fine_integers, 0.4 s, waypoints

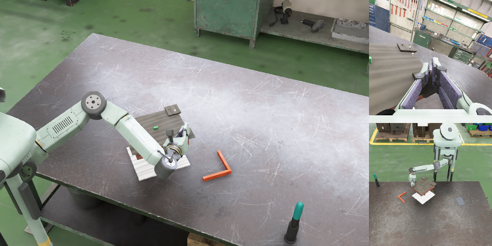R 689 -476 214, 98 11 -14, 15 -93 34, 6. Base. Camera -465 -984 1448, 66 29 -69, 39 -92 -1
68891,-47604,21447,22013,5111,19511,592,0,0,0

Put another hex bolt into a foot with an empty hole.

68889,-47605,21449,22019,5112,19507,2139,-13,-1,0
